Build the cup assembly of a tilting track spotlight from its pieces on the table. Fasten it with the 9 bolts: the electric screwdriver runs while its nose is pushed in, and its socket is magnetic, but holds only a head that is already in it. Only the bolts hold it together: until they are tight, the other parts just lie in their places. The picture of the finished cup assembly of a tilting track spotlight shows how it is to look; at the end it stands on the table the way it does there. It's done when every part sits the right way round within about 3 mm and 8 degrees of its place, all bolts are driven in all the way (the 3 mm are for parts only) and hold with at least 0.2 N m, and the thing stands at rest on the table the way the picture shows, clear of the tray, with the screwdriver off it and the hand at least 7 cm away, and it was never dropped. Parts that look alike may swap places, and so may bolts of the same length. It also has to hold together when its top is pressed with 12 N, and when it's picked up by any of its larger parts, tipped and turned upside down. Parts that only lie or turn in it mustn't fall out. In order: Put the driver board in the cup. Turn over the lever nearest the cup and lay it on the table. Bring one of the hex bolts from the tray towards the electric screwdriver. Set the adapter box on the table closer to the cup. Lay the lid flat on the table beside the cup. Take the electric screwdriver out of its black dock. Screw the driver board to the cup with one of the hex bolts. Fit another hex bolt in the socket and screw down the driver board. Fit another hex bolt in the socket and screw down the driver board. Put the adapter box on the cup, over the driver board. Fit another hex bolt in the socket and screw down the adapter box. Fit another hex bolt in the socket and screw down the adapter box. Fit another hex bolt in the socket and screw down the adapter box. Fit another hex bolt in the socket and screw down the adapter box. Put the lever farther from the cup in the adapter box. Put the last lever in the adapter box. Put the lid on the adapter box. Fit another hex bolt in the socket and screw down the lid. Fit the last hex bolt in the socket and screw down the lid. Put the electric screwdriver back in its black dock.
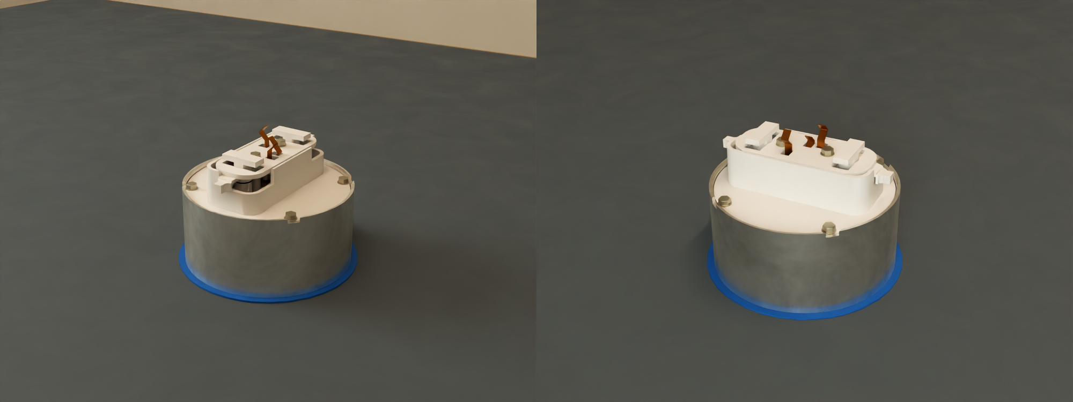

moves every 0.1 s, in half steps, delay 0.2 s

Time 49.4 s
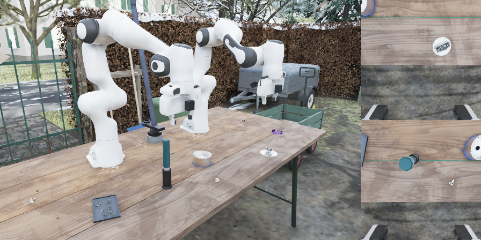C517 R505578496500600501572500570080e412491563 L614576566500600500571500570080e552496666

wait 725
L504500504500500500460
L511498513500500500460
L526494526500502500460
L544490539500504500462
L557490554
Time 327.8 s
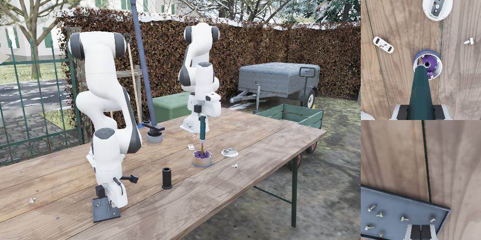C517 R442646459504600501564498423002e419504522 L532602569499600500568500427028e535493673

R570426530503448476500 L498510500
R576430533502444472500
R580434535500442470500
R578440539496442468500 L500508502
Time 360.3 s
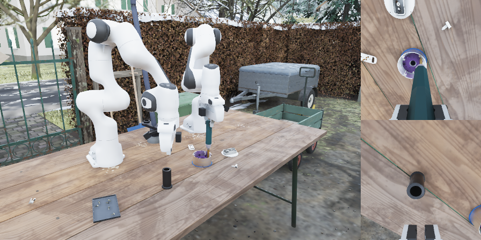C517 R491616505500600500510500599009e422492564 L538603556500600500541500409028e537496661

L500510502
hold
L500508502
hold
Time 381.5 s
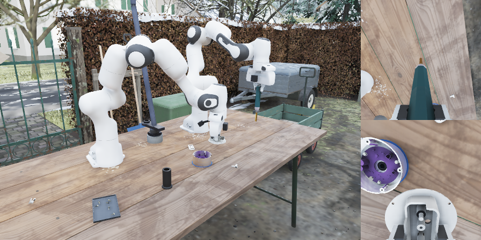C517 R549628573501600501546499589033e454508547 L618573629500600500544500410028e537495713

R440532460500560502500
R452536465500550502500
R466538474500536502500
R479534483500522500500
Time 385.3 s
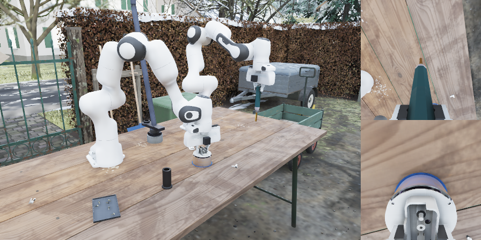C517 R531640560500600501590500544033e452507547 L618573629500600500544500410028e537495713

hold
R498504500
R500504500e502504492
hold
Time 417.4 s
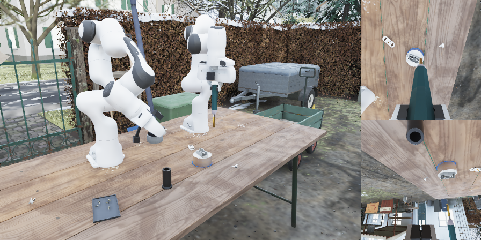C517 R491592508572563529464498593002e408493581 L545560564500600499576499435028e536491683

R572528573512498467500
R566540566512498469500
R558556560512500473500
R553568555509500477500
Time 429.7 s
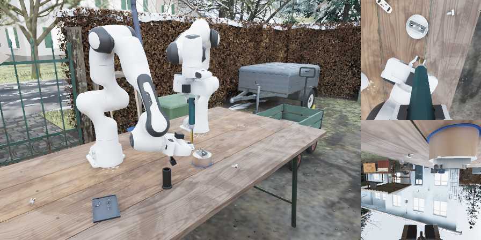C517 R516620536590523537462500593009e431499540 L516569537500600499577499436028e533499655

R475488480496500506500 L519510521
R468482470493500514500 L530526534
R465472450487498523500 L533548546
R464468434482496533500 L535566548502500500500
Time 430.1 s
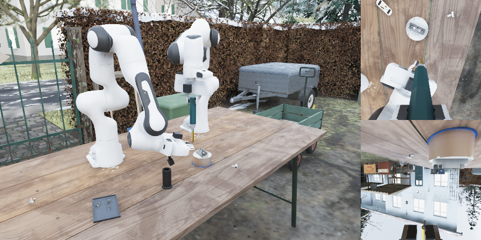C517 R513619533589527536462501593009e427496546 L519571540500600498577499436028e534497659

R463464422476496539500 L530570540
R461466417471494542500 L522562525
R455470411467492544500 L513554513
R448476405465488544500 L508546504
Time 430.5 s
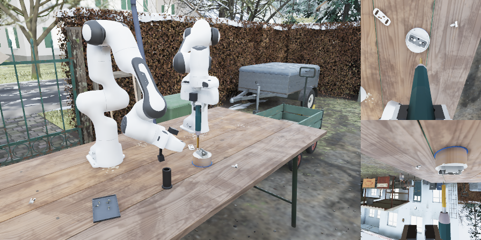C517 R504612519579552533459504591009e418492559 L525585549500600499577499436028e535496663

R442484406465484542500 L502530500
R439492412465480540500 L498516500
R435504416466476538500 L498506500
R431512418468472536500
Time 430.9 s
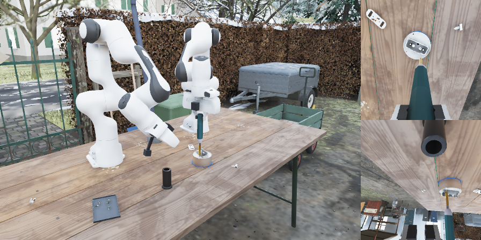C517 R493608500555580524447511584009e415492563 L527594550500600499577499436028e535497661

R427524421470468532500
R424532425472464528500
R420544433476460525500
R415550441479458523500
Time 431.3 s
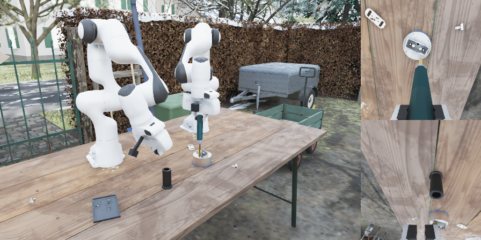C517 R478611483529595513427513567009e416492556 L527594550500600499577499436028e535497660

R415558449483456519500
R419562455485456515500
R420564461489456513500
R422564465489456511500
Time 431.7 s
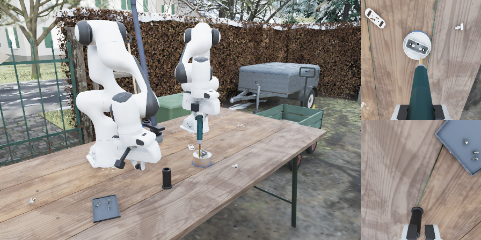C517 R460622470512599506408509538009e417494544 L527594550500600499577499436028e535497660

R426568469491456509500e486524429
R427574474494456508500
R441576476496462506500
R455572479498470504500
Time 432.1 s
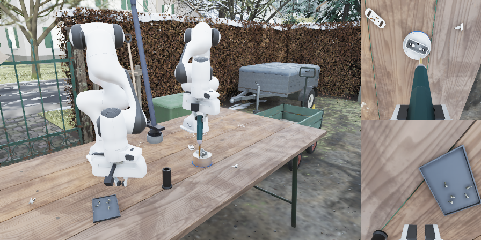C517 R444636463503600502400503505009e414499530 L527594550500600499577499436028e535497661

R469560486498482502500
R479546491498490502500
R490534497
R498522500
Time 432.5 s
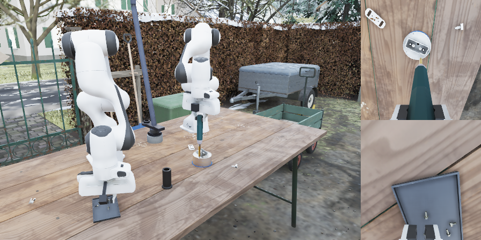C517 R435649459500600501401500486009e413506517 L527594550500600499577499436028e535497660

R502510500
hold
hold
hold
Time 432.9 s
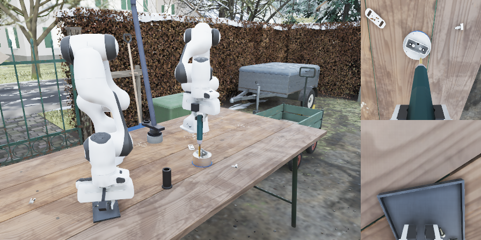C517 R434653459500600500401500485009e414508515 L527594550500600499577499436028e535497660

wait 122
R498498502
R494492506500498500500 L500498502
R487484513500494500505 L500500504
R472478524500488500500
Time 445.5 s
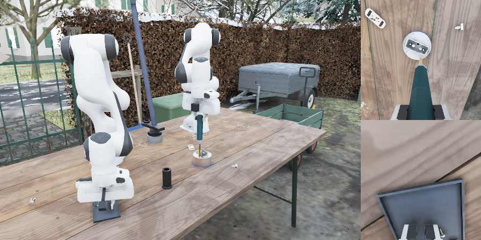C517 R434653459500600500401500484009e414507516 L527595550500600499577500436028e535497661

R460478534500484500500 L500500502
R456486537500484500500 L498500500
R460498536500484500497
R470512526502490500500 L498500498
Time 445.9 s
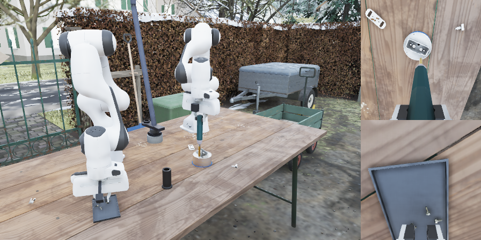C517 R427648466500600500403500474014e410503522 L526595551500600499577500436028e535497661

R485520515502494500500 L500502500
R496522508
R500518502 L500504500
L500504500
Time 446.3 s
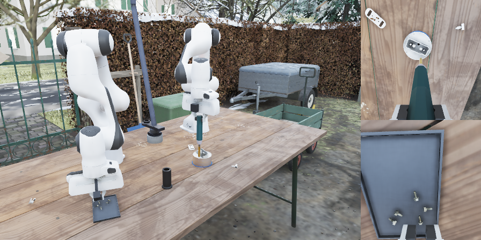C517 R422652470500600500405500468011e408504520 L526595551500600499577499436028e535497661

hold
hold
hold
hold
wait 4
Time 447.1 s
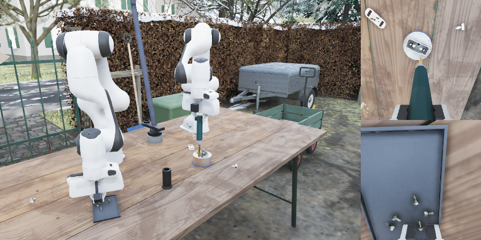C517 R422653470500600500405500468011e408505519 L526595551500600499577499436028e535497660

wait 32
R500502500
R500506500 L502498502
R500508500 L502496502
R500506500 L502494500
R500504500 L502494500
R500504500 L502498500
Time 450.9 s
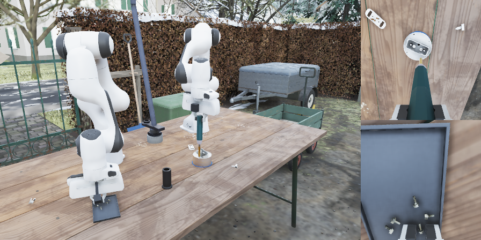C517 R423654470500600500405500468011e409506518 L526595551500600499577500436028e535496661

R500504500
R500504500
hold
R500502502 L500500498
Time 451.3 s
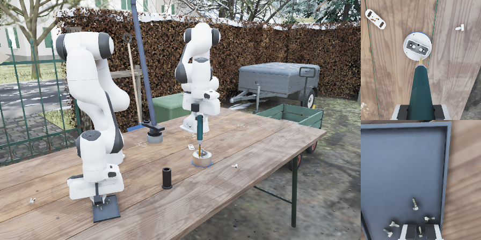C517 R422655470500600500405500468011e409506517 L527595551500600499577500436028e535496661

hold
L500502500
L500502500
hold
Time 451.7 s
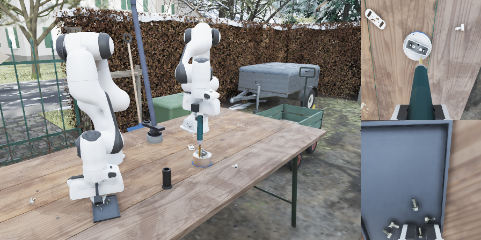C517 R422655470500600500405500468011e409506517 L527595551500600499577500436028e535497661

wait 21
R500500500500500500496
L500498500
L500494500
hold
R500500500500502500500
R500500500500508500500 L498498498
R500500502500516500500 L498500498
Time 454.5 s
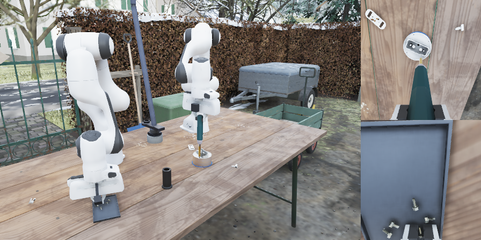C517 R422655470500600500405500469006e409506517 L527595551500600499577500436028e535497661

R500500506500522500500 L498502500
R498500506500528500500
R498500506500530500500 L500500500
R498500506498528500500 L500500500
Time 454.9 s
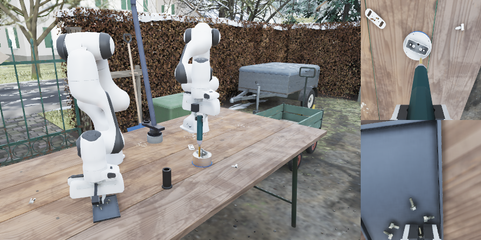C517 R422655471500600500402500481006e410506517 L526595551500600499577500436028e535497660

R500498504498524500500 L500502500
R500500502500516500505
R500500500
hold
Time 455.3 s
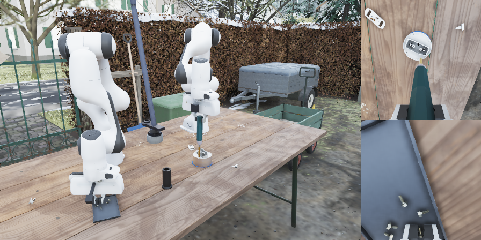C517 R422655471500600500400500501006e411506518 L526596551500600499577499436028e535497660

R500500500500500500500
hold
hold
R500500500500498500500
R500500498500494500500
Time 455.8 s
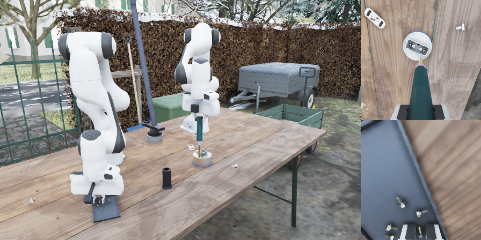C517 R422655472500600500400500503011e411506518 L526596551500600499577500436028e535497660

R500500496500488500500
R502500494500480500500
R502500492500476500500
R502500492500478500500
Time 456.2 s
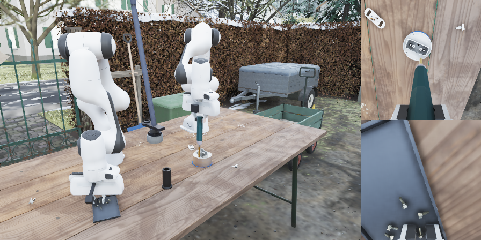C517 R422655471500600500400500494011e410506517 L526596551500600499577500436028e535497660

R500498494500486500500
R500498498500494500500
R500500498
hold
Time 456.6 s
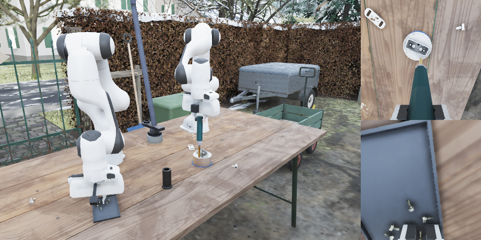C517 R423655470500600500402500482011e410506517 L526596551500600499577499436028e535497660

R500500500
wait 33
R500498500
R500496502 L500498502
L500500502
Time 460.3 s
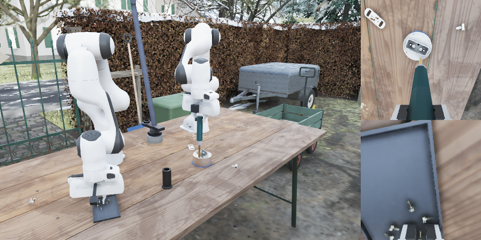C517 R423655470500600500402500482011e410506517 L526596551500600499577500436028e535497660

hold
L500502500
L500502498
R500496498
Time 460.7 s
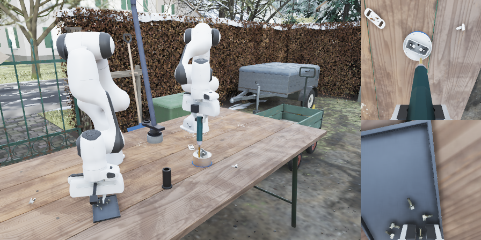C517 R423655470500600500402500482011e409506517 L526596551500600499577499436028e535497660

R500492498498500500503
R500490498494500500500
R500492498490502499495
R500494498484504497500
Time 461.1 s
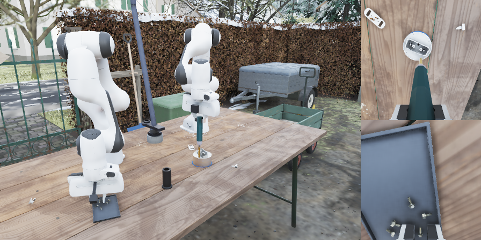C517 R423653470500600498402500482014e410505519 L526596551500600499577500436028e535497660

R500496498480506497500
R500498500476506497500
R500500498474506496500
R500502498476504497500
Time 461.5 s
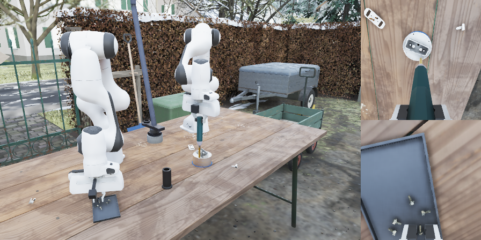C517 R423652469502599484401500486009e415506518 L526596551500600499577499436028e535497660

R500502498482504499500
hold
hold
R500500500498500500500
